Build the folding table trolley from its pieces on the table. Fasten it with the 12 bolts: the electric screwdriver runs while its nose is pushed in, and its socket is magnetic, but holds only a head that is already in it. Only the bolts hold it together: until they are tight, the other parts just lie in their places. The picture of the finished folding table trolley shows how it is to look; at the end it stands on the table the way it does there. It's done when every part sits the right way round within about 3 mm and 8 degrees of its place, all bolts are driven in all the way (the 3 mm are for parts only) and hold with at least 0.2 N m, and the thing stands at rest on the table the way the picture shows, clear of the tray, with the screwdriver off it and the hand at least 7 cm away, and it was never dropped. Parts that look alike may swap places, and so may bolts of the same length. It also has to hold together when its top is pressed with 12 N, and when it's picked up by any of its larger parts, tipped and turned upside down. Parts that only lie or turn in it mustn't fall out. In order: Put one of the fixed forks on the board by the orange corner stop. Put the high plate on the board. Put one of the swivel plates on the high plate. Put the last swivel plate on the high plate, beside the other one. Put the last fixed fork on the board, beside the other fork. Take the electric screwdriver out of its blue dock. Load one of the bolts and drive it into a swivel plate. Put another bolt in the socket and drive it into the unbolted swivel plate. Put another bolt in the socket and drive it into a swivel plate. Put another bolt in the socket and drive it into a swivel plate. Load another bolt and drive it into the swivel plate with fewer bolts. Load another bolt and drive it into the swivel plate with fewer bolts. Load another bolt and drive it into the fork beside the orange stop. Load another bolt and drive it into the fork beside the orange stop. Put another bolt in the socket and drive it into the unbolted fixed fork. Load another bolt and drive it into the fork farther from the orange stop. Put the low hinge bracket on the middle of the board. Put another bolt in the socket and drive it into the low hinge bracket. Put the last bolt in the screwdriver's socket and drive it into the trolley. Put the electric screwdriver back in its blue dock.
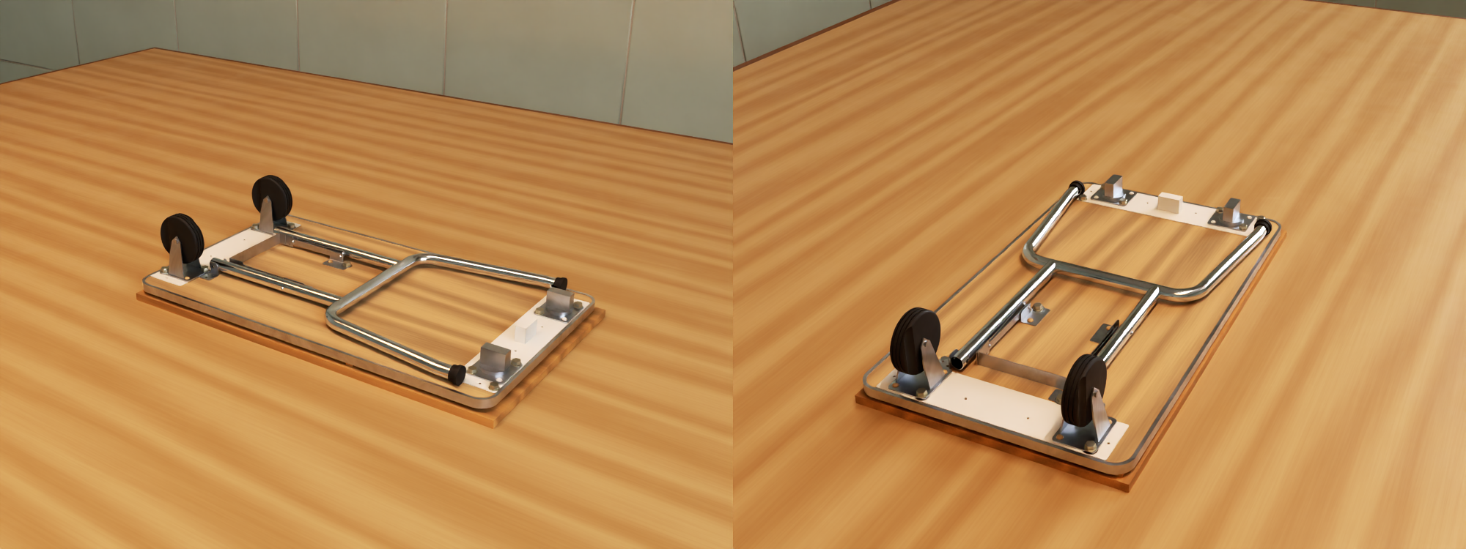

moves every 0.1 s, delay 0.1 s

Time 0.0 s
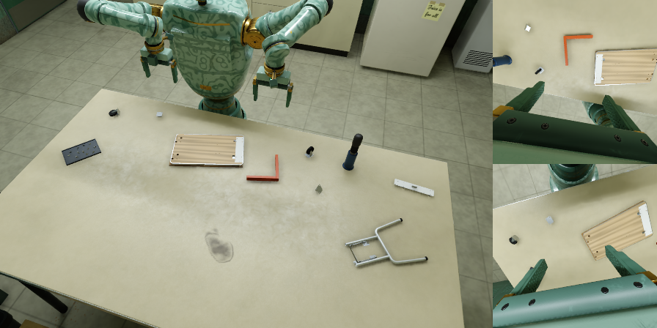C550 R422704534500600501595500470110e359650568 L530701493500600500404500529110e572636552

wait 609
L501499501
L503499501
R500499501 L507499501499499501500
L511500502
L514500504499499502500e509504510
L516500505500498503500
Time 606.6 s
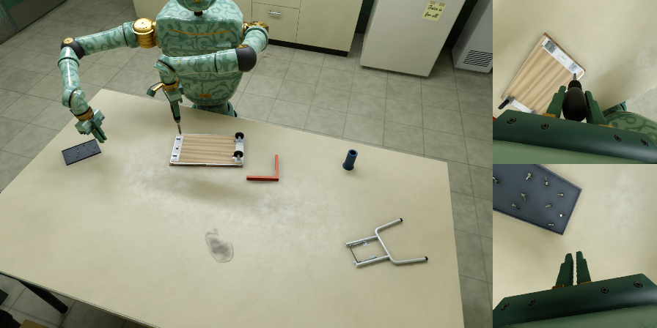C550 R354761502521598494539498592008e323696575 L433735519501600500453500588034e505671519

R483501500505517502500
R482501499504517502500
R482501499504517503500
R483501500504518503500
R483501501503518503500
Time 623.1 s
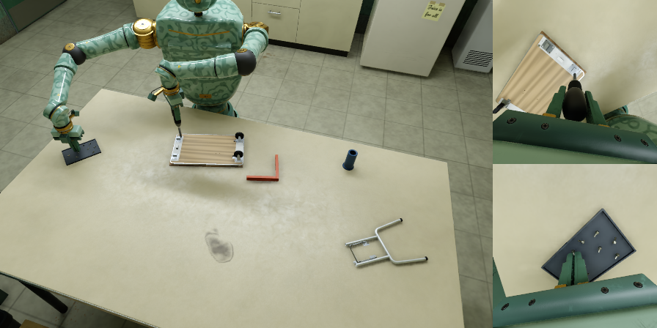C550 R321775501500600501600500500002e324699571 L433741519501600500453500588034e505674518

R504486500499497500500 L501501501
R508486500500493499500 L501502501
R512488499500489498500 L500503501
R515491499500485497500 L500504500
R517494499501483496500 L500504500
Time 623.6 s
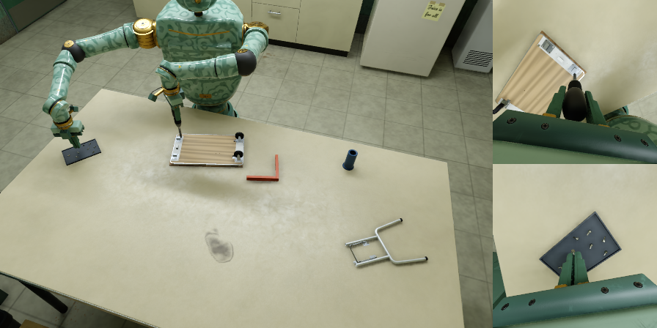C550 R324769501502600500600498509002e324697572 L433741519501600500453501588034e505675518

R518495499501482496500 L501504500
R519495499500482496500 L500504500
R518495499499482497500 L500504500
R517496499499482497500 L500505500
R517497499499482496500
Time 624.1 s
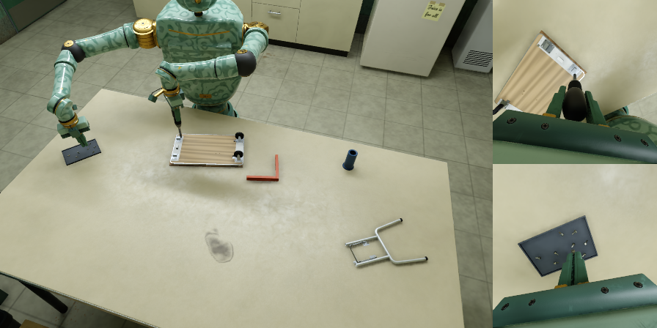C550 R334766500508600502590492542002e324697571 L433742519501600500453500588034e505675518

R518497499499483495500 L500505500
R518497499499483496500 L500506500
R518498499498482496500
R519499499498482496500e502497496 L500506500
R519499499498482496500
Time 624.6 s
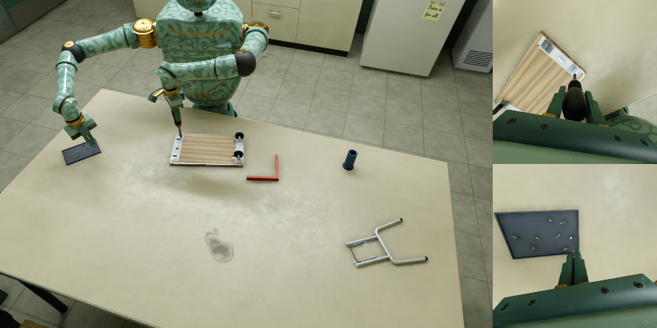C550 R344765500514599503571487570002e325697569 L433742519501600500453500588034e505675518

R520497499498482496500
R519497499498483496500
R519497499497483496500
R518497500497483495500
R518497499497482495500 L501505501
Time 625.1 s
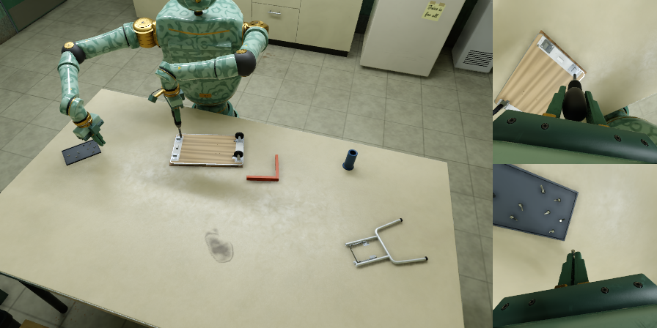C550 R355764500520598505543487589002e326696567 L433742519501600500453500588034e505675518

R518497497496482496500
R519496497496483496500
R519496499496483495500
R519497500496483495500
R520498501495483495500
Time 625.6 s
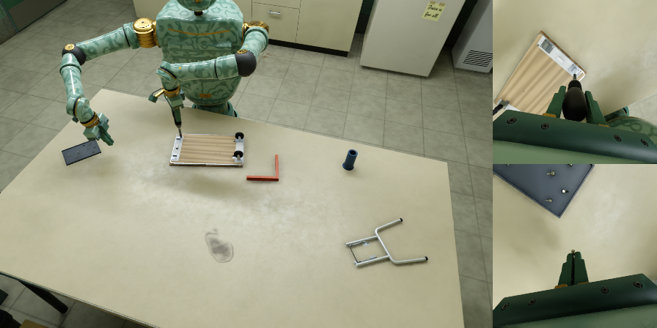C550 R365762499527596506510491599002e327697564 L433742519501600500453500588034e505675518

R519498500495483496500
R518497500495483496500
R518497499495483495500
R518498498495483495500
R518498497495483495500
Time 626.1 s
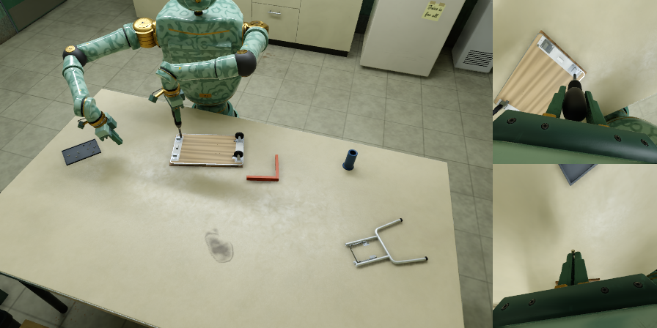C550 R375761499533594507477501597002e328698562 L433743519501600500453500588034e505675518

R518498498494484495500
R519498499494484495500
R519498500494484495500
R519498500494484495500
R519498500493484495500
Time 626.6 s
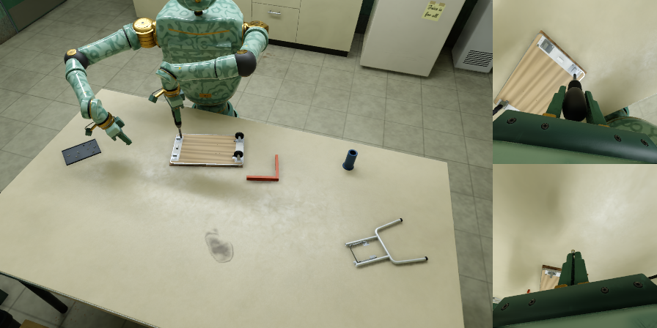C550 R385760499539592508449514585002e331699558 L433743519501600500453500588034e505675518

R518498500493484495500
R518498500493484495500e504499493
R519499498493484495500
R520500498492484494500
R519500499492484494500
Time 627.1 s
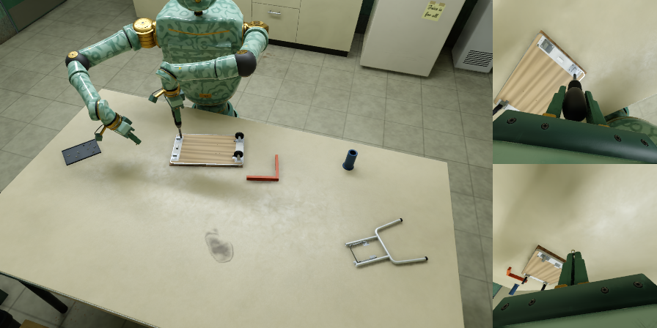C550 R395759498545589510428529563002e333700554 L433743519501600500453500588034e505676518

R519498499492484495500
R519497499492485495500
R518498499492485494500
R518498499491485494500
R518498499491485495500
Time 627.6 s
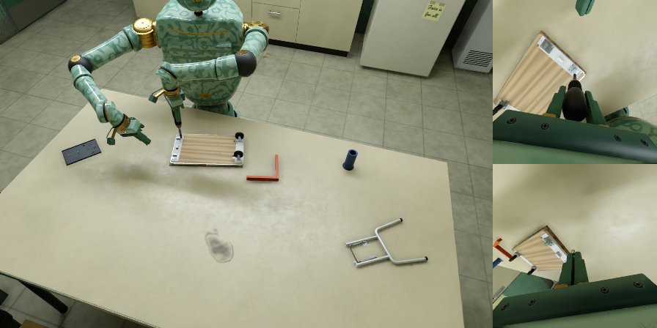C550 R405758498551585511417545534002e336702551 L433743519501600500453500588034e505676518

R518498498491485495500
R518498498491486494500
R519498499491485494500
R519499499491485494500
R518499499490486494500
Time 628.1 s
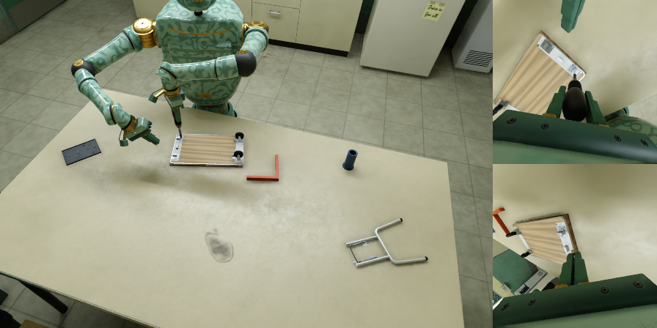C550 R415758497557582512418557501002e340704547 L433743519501600500453500588034e505676518

R518500499490486494500
R518500500490486494500
R518500501490486494500
R518500501489486494500
R518500500489487494500
